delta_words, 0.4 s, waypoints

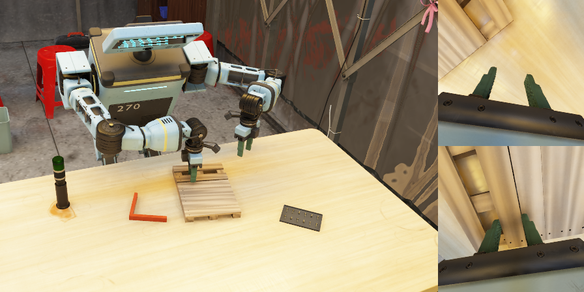R -10 1106 1508, 0 100 0, 23 0 -97, 38. L 190 1027 1595, 0 100 -1, 57 1 82, 52. Base. Camera 1150, 5 54 84, 100 -9 0

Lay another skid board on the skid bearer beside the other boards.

R right 1 down 4 near 2 tipnear 1 tipright 1 close 10
